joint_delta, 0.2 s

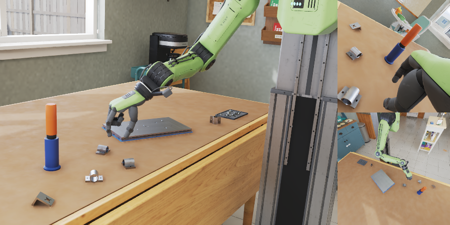R joints -11 36 99 -54 50, 449 -423 86, 12 -12 -99, 83 -53 16, 23, tips 15 21 124, 15 73 125, 6 43 74, -10 40 66. Torso joints 794. Base. Camera 1364 333 466, -82 -52 -25, -54 84 5

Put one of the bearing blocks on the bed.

R542439468467452503t500498500i500502500m500500500r500500500 B500500500
